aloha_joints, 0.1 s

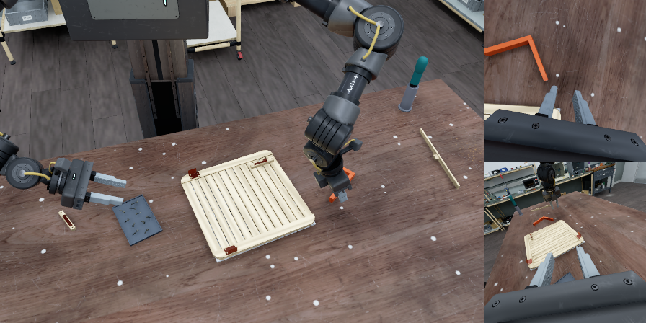R joints 61 39 -101 97 -11 19 -129, 470 -46 207, 0 92 -38, 100 0 0, 43. L joints 76 54 -115 94 -72 -24 59, 419 518 114, -6 36 -93, 97 26 4, 31. Torso joints 867. Base. Camera 1105 216 1007, -67 4 -74, 5 100 1
[1.325, 0.941, -2.005, 1.634, -1.250, -0.427, 1.027, 0.28, 1.070, 0.689, -1.757, 1.698, -0.188, 0.338, -2.257, 0.39, 0.867, 0.000, 0.000, 0.000]

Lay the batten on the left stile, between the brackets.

[1.313, 1.025, -2.035, 1.626, -1.232, -0.498, 0.939, 0.28, 1.070, 0.689, -1.757, 1.699, -0.188, 0.338, -2.257, 0.39, 0.867, 0.000, 0.000, 0.000]
